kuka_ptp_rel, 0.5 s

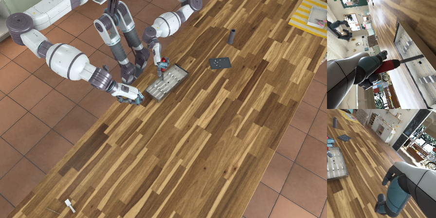R joints 71 96 -65 104 109 -45 -30, 558 -581 284, 0 0 -100, 86 51 0, 17, tips 25 32 133, 26 85 135, 9 55 93. L joints 62 18 -92 119 -26 -80 4, 546 -168 166, 88 27 -39, -30 95 -2, 0, tips 84 -118 98, 31 -40 84, 7 -40 73. Torso joints 521. Base. Camera 1125 -1093 1469, -30 42 -86, 82 58 0

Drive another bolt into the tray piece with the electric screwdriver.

R: PTP_REL {A1 -0.01, A2 -0.01, A3 -0.03, A4 -0.07, A5 0.07, A6 0.01, A7 -0.09}
L: PTP_REL {A1 1.58, A2 -1.74, A3 2.37, A4 -1.18, A5 8.20, A6 -1.25, A7 -3.54}
